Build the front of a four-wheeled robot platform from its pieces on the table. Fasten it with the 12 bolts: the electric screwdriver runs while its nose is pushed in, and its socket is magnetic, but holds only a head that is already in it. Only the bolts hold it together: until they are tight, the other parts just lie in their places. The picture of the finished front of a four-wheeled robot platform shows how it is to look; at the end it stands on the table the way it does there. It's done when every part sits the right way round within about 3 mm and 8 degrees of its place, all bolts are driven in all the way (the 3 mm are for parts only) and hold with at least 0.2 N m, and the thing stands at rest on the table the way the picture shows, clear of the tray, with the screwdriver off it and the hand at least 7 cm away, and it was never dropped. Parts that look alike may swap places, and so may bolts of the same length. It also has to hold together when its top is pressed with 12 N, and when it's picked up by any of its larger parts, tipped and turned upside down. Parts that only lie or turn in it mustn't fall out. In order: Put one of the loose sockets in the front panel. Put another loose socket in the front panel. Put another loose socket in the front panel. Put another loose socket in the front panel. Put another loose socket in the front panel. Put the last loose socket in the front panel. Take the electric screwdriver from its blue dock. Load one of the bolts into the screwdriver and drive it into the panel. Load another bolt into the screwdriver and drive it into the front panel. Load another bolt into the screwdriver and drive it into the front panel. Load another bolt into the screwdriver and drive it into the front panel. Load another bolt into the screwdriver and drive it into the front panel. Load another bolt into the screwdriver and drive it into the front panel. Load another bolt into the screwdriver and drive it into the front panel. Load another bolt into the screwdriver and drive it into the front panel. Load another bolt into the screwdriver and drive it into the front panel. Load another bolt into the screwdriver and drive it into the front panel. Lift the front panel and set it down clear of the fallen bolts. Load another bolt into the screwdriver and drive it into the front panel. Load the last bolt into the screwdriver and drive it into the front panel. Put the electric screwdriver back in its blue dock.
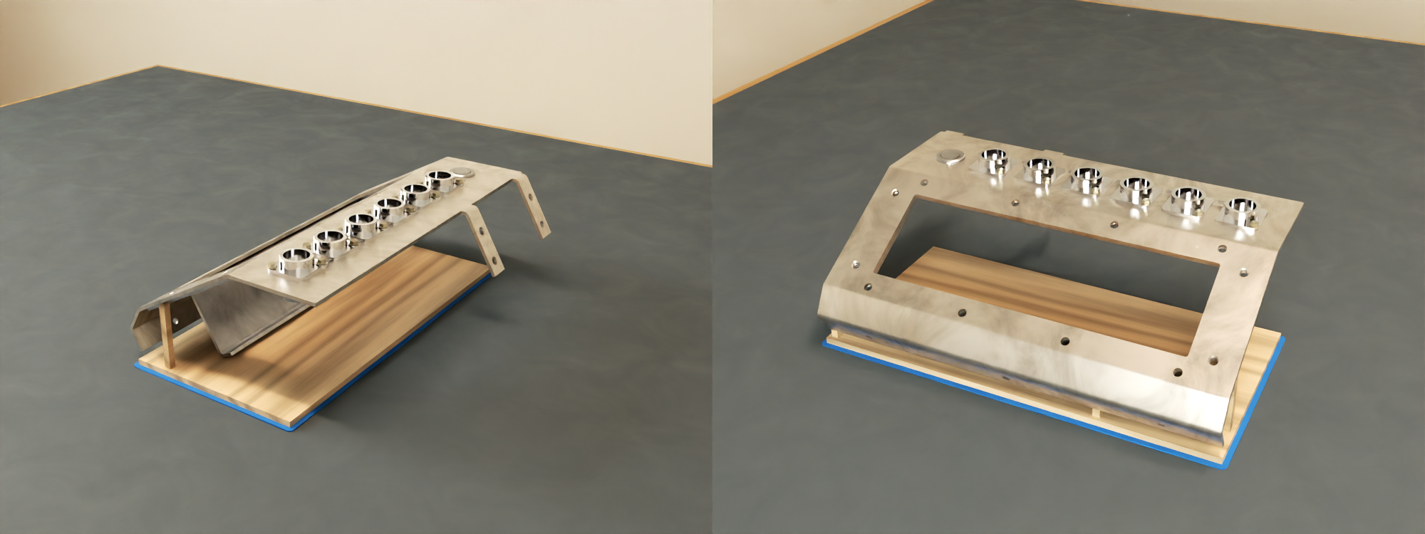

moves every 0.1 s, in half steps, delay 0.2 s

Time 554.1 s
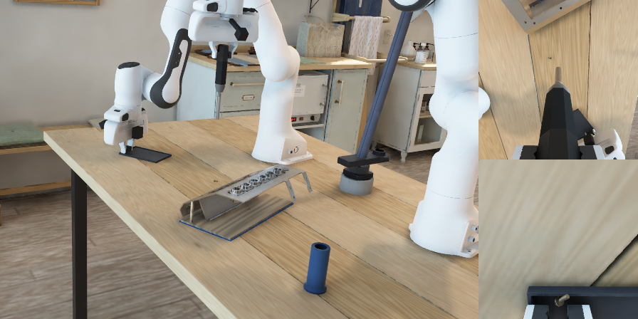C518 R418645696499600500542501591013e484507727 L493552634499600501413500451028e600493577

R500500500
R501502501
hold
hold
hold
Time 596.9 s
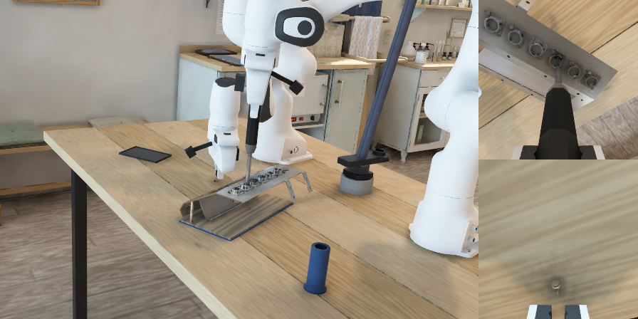C518 R497643646499600499476501597009e517493687 L516576574499600500495500400028e629483572

L500512500
L500512500
L500512500
L503514500
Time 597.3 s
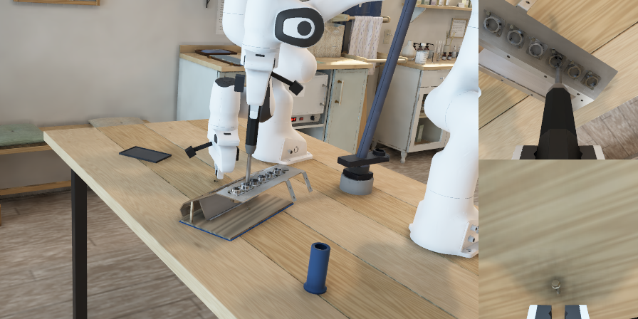C518 R497643646499600499476501597009e517493687 L516576574499600501495500400028e628483571

hold
hold
hold
L500514500
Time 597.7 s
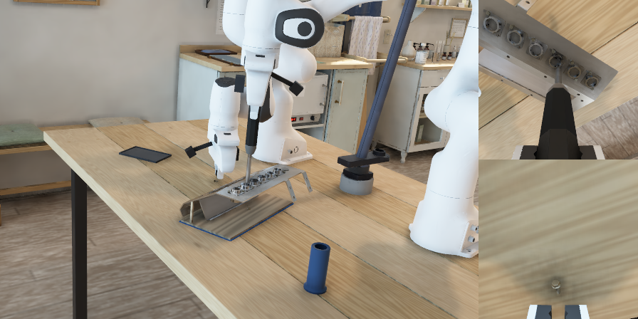C518 R497643646499600499476501597009e517493687 L516576574499600501495501400028e628483571

hold
hold
hold
hold
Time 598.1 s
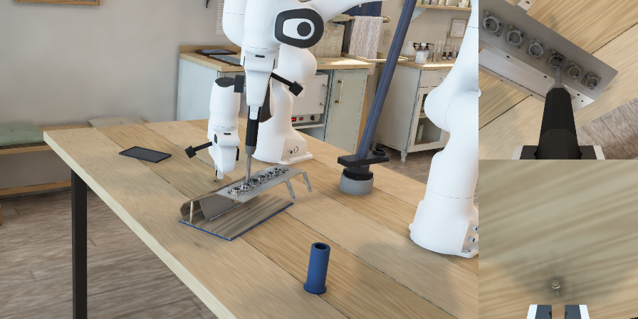C518 R497643646499600499476501597009e517493687 L515577574499600501495501400028e628483571

hold
hold
L501514501
hold
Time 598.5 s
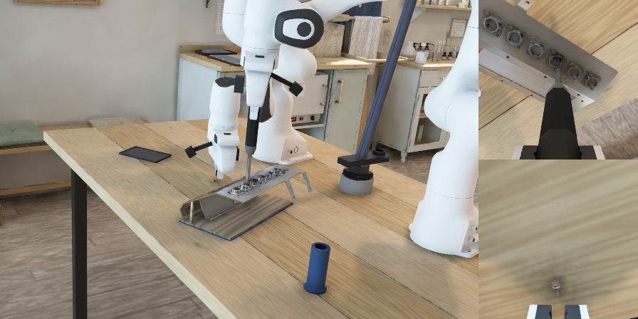C518 R497643646499600499476501597009e517493687 L515577574499600501495501400028e628483571

hold
hold
hold
hold
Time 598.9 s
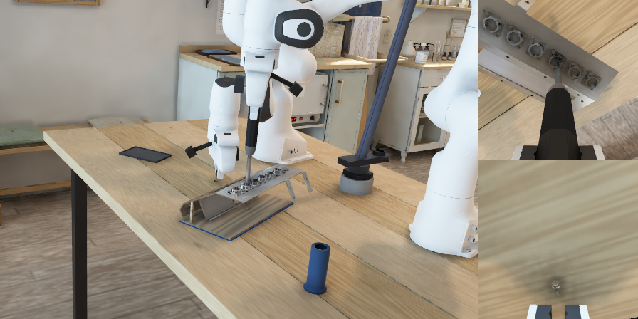C518 R497643646499600499476501597009e517493687 L516577574499600500495500400028e628483571

L501514499
hold
hold
hold
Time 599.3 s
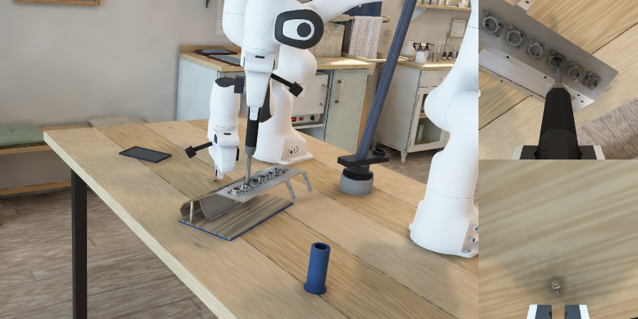C518 R497643646499600499476501597009e517493687 L515577574499600501495501400028e628483571

hold
hold
hold
hold
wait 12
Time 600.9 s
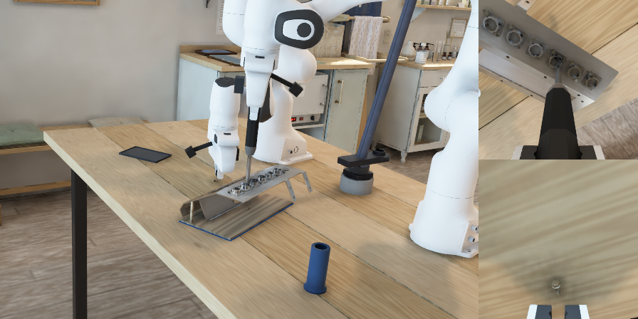C518 R497643646499600499476501597009e517493687 L515577574499600501495501400028e628483571

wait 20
R500506500501498499500
R500512500501496499500
hold
R500502500500498500500
hold
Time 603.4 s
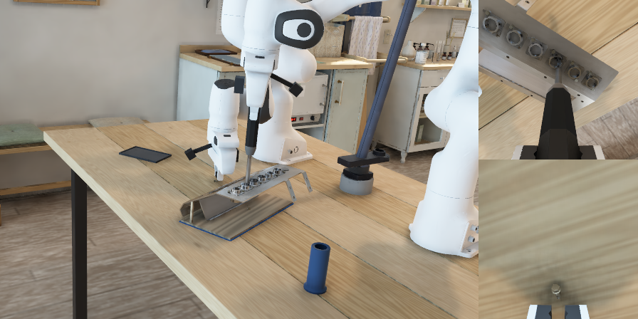C518 R497644646500600500474500597009e516494686 L515577574499600501495501400028e628483571

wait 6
R500502500
hold
R501504499
R501504499
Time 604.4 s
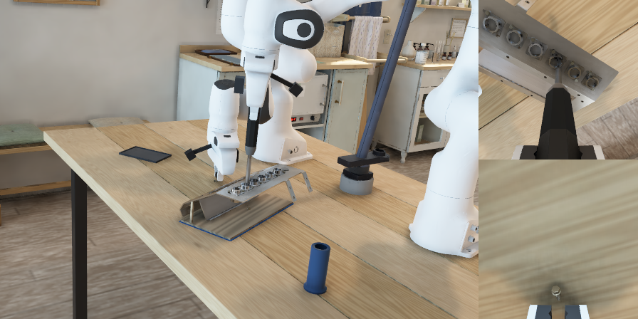C518 R497645646500600500474500596009e516494685 L515577574499600501495501400028e628483571

R501504501
hold
R500502500
hold
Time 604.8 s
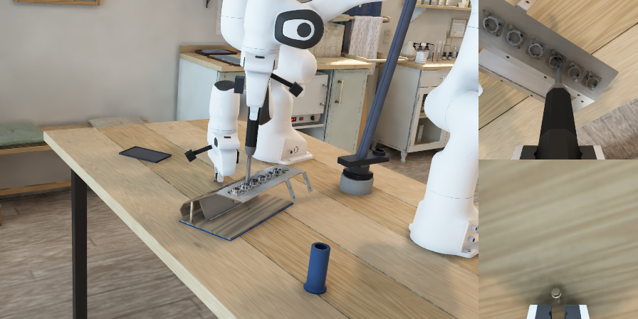C518 R497645646500600500474500596009e516495685 L515577574499600501495501400028e628483571

R500502500
R499502499
hold
R500502500
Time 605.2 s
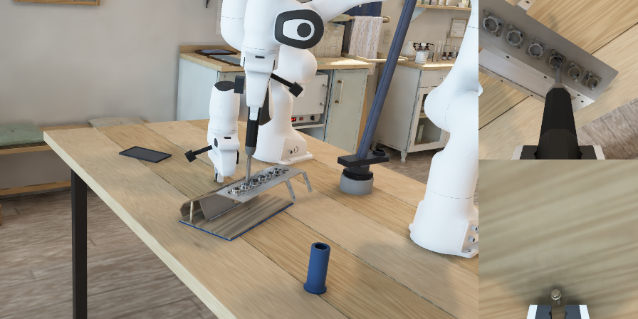C518 R497646646500600500474500596009e516495684 L515577574499600501495501400028e628483571

hold
R501502501
R500502500
hold
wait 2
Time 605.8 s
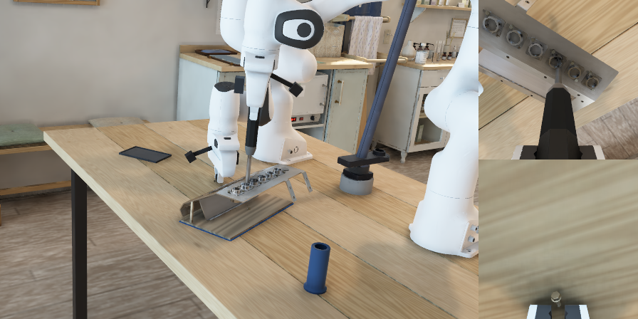C518 R497646646500600500474500596009e515495683 L515577574499600501495501400028e628483571

hold
hold
hold
hold
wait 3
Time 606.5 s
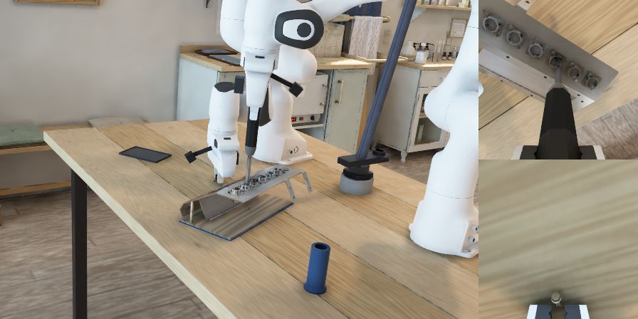C518 R497646646500600500474500596009e516495683 L515577574499600501495501400028e628483571

hold
hold
hold
hold
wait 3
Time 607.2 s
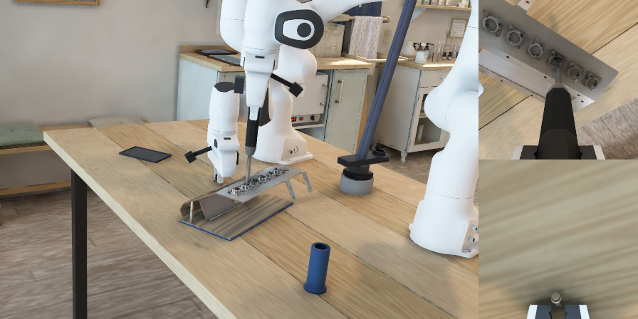C518 R497646646500600500474500596009e516495683 L515577574499600501495501400028e628483571

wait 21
R500502500
hold
hold
hold
hold
hold
R500500500499500501491
hold
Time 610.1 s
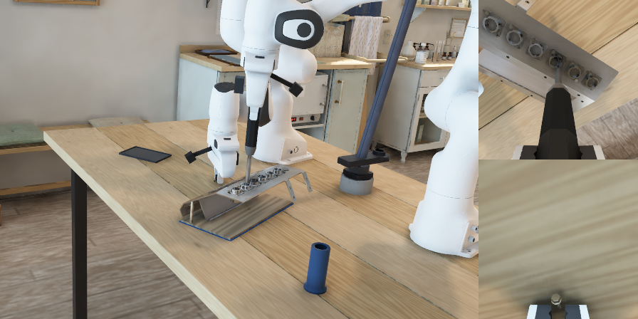C518 R497647646500600500474500596009e515496683 L515577574499600501495501400028e628483571

hold
hold
hold
hold
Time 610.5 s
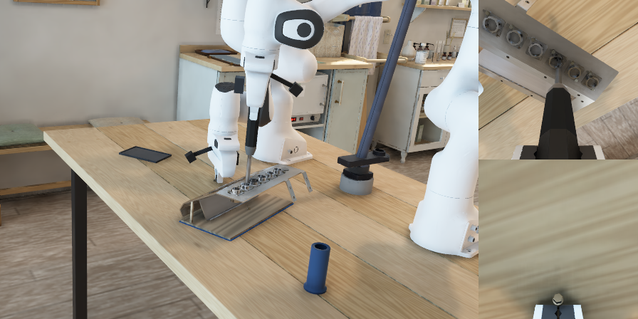C518 R497647646499600499474501596002e516496683 L515577574499600501495501400028e628483571

hold
hold
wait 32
R500490500 L501510501
R500476500 L503506500
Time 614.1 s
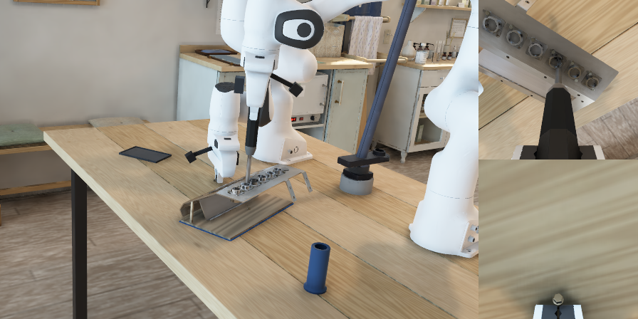C518 R497647646499600499474501596002e516496683 L515577574499600501495501400028e628483571

R499456499497512494500 L503498500
R499442499495530490500e521462574 L500488500
R493446499491548486500 L499480501
R494466500491562481500 L499472501
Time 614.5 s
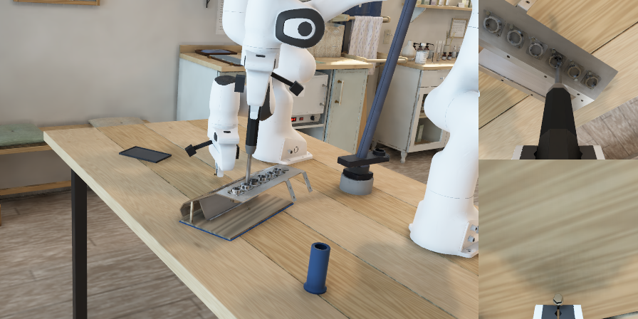C518 R497638646502600497484503599002e519490693 L516576574498600501495501400028e629483572

R492480500490572475500 L497466503
R491480498492578471500e511492515 L495466514
R490478496496582466500 L491470527
R490476496500584462500 L486476542
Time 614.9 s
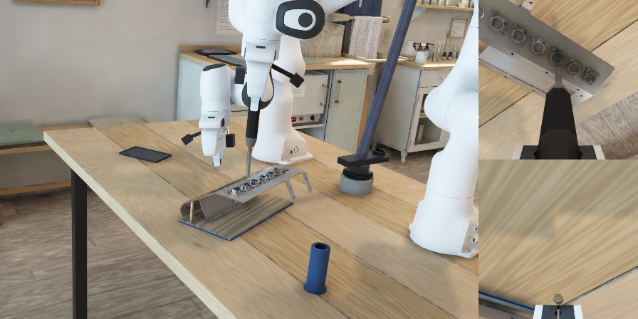C518 R495632646515598485535509593002e521487700 L515570575499600501495501400028e630483572

R489476498503582459500 L481480547
R490476496504580457500 L478480553
R490476496507578454500 L480480555
R490476496511578453500 L482480555
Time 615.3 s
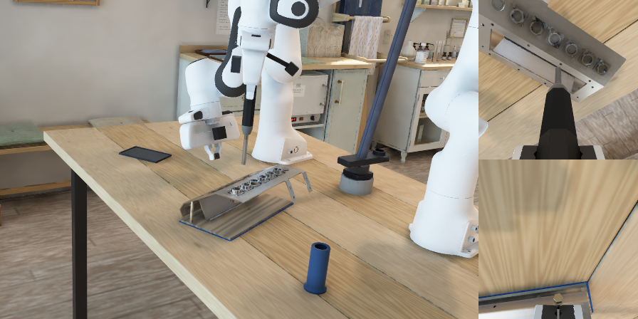C518 R493628645528592474579494562002e524486702 L512566583499600500495500400028e629483572

R489476498514576450500 L481480553500500500500
R489478498515572446500 L480480555
R489478498517568443500 L478482553
R490478499522566441500 L479480552
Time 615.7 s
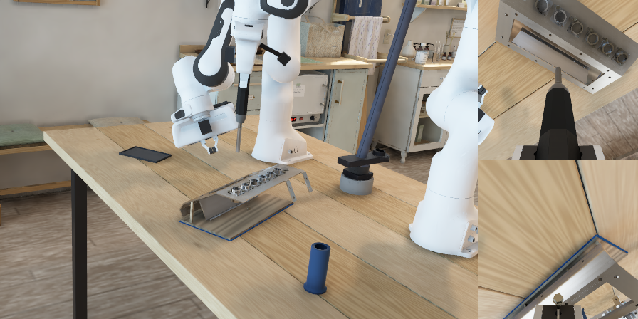C518 R492623644541583461591459508002e525485704 L508562595499600500495500400028e625484573

R487476499524562438500 L481480550
R487478499526560437500 L482480552
R489478498528556434500 L481480553
R490478499531552434500 L479480552
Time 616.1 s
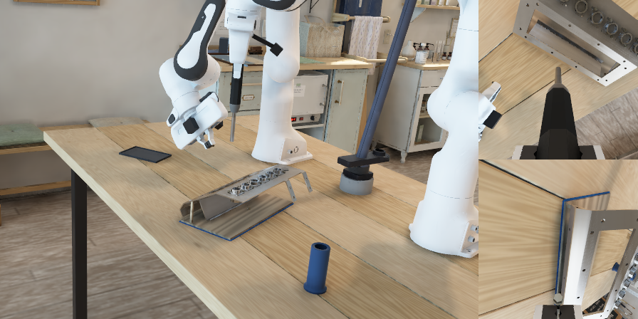C518 R489618644554567449550426455002e519486707 L503558607499600500495500400028e618485574

R487478499533548432500 L478480553
R489478498535546429500 L480480555
R489478498537542428500 L480480555
R490476499538536426500 L481480553
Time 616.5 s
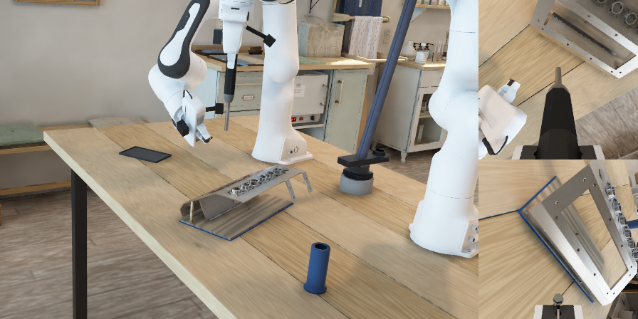C518 R487613643563550441489431429002e512488709 L499553619499600500495500400028e611488575

R490476499538532423500e455518519 L481480550
R490476496539530425500 L484482550
R501478490537524431500 L485486543
R524480471525514452500 L488500530
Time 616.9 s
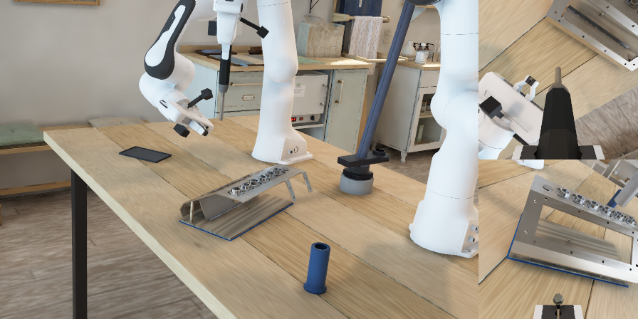C518 R485608643570534437445467423002e506491712 L495550628499600500495500400028e605490577

R544486459512506473500 L492512517500500500500
R541490462504502490500 L496514507
R526496478 L499508501
R512498490 L501502499
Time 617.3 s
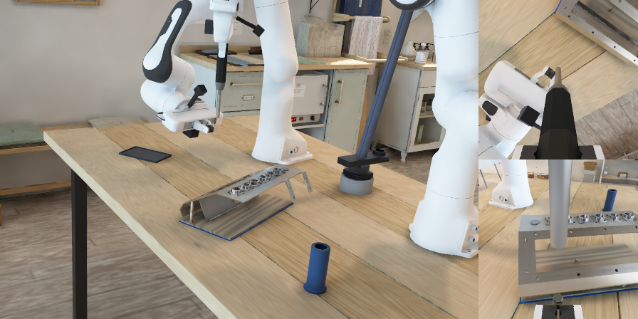C518 R490605636572522435433499426002e503492711 L493551634499600500495500400028e601493579

R506500497500500500500
hold
hold
hold
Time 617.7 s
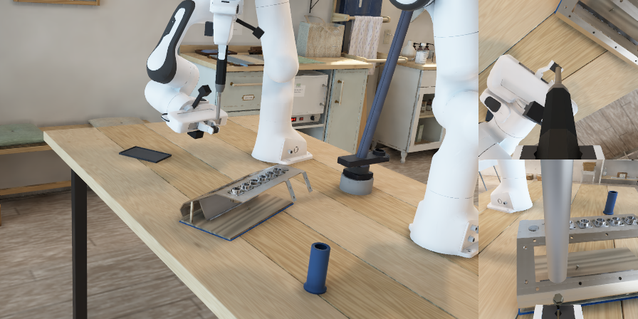C518 R493604634572522434433500426002e505492710 L493552634499600500495500400028e601493579

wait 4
L499502501
L499510501
L499518501
L500520500
L501516499
L500508500
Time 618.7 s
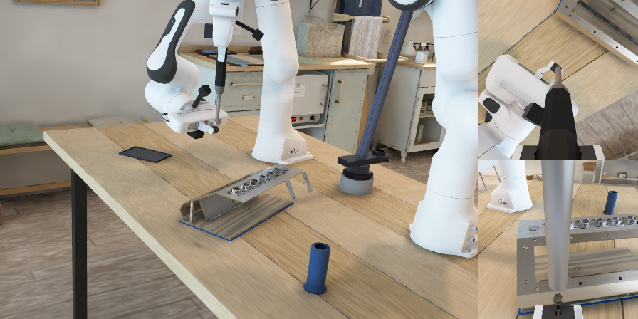C518 R493604634572522434433500426002e505492710 L493554634499600500495500400028e600493579

L500502500
L500502500
L500502500
hold
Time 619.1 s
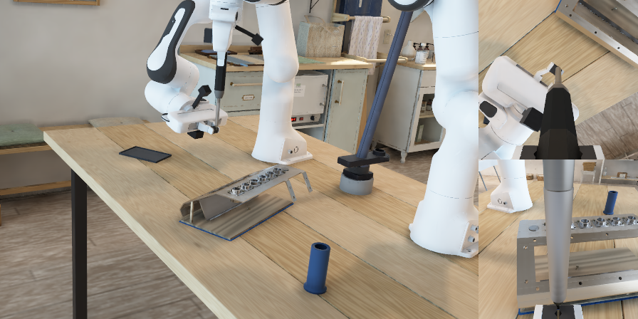C518 R493604634572522434433500426002e505492710 L493556634499600500495500400028e600493579

hold
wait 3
L501498499499502499500
L500498500499522499500
L500500500499546499500
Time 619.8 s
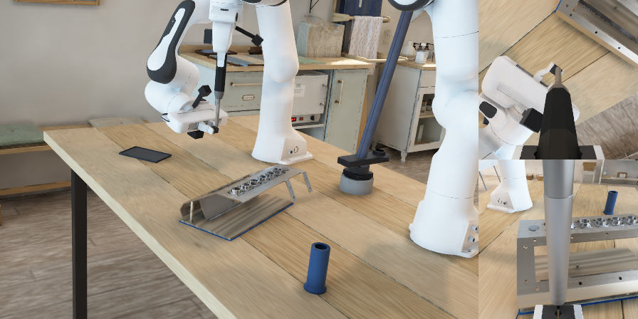C518 R493604634572522434433500426002e505492710 L493557634499600500495500400028e600493579

L499500501500566500500
L500500500500576500500
R500498500 L500500500500578500500
L500500500500578500500
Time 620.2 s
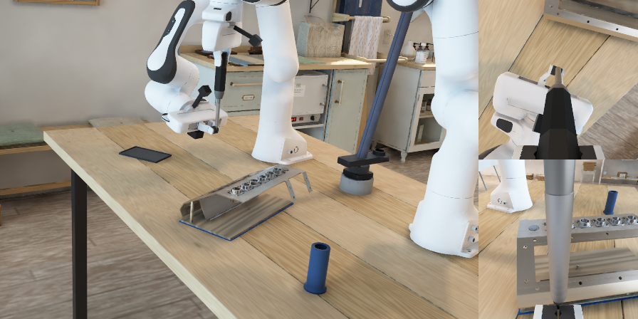C518 R493604634572522434433500426002e505492710 L493557634499600500458500409028e599494578

L499500501500578500500
L499502501500572500500
L500502500500536500500
L500500500500496500500
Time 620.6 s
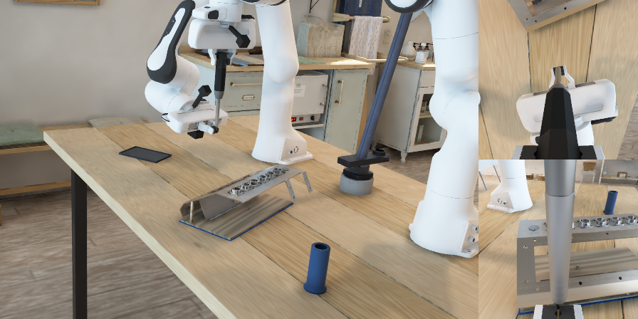C518 R493604634572522434433499426002e505491710 L493557634500600501411500454028e598494577

L500500500500484500500
hold
hold
hold
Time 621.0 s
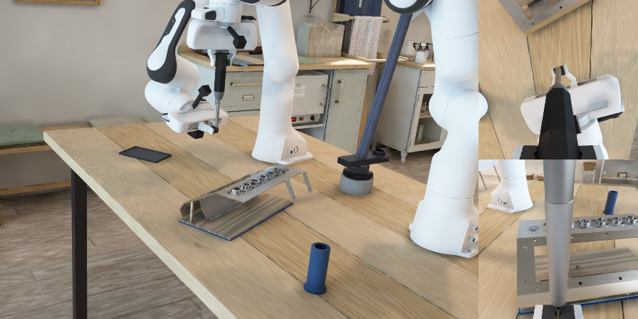C518 R493604634572522434433500426002e505492710 L493557634500600501413500451028e598494577

hold
hold
R500500500500500500514
R500500500500500500508
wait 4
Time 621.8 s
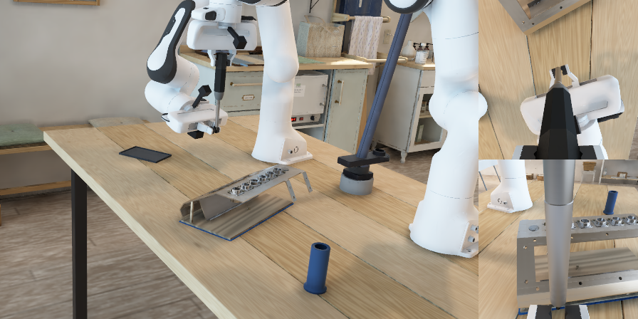C518 R493604634572522434433500426009e505491710 L493557634500600501413500451028e598494577

hold
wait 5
R496500502 L500496500
R488500510 L501486499
R475500518497498503540 L505478491
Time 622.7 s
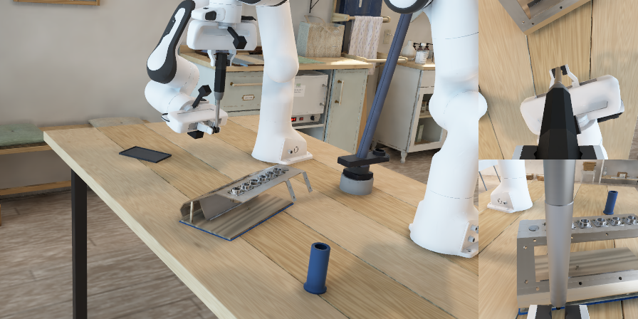C518 R493604634572522434433500426009e505492710 L493557634500600501413500451028e598494577

R460498523491494516540 L518486465
R451498518479490532540 L533502438
R460498496465482552540 L543514420
R478500471457474567527 L549518414500500500500
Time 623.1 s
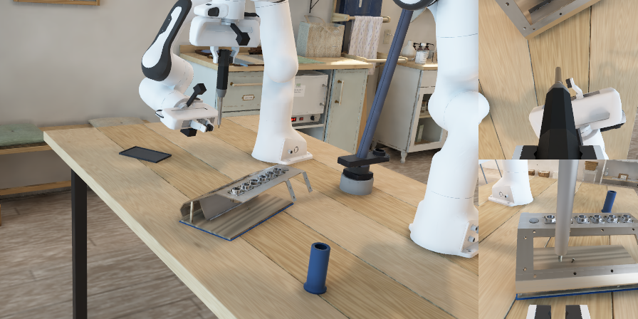C518 R485604638572525435437486424025e504492712 L497555627499600501413500451028e605490575

R488498457455468573500 L550520410
R487500455453464571500 L550518410
R487500455455460570500 L550516410
R487500455455458570500 L549516409
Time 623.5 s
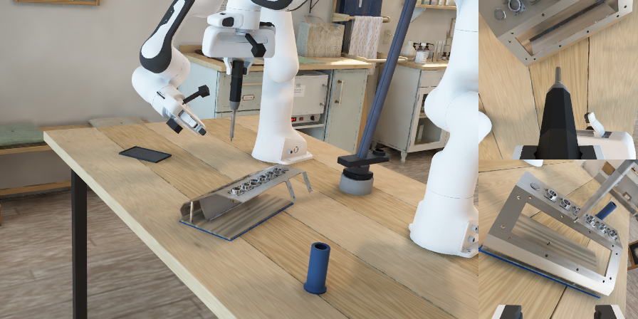C518 R481604632570539439468441426052e506491710 L506559611499600501413500451028e617486574

R487498455456456568500 L549516409
R485498457457452567500 L549518414
R485498457460448564500e501500493 L542524427
R485498457462446562500 L533530443
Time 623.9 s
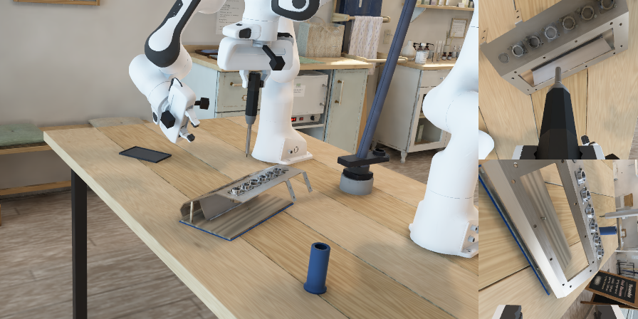C518 R478604623565554446527418450052e508491706 L516563592499600501413500451028e631483576

R485498457461444560500 L517530470
R488496457463440558500 L504524490499500501500
R487500458467436557500 L499514501
R487500458468434555500
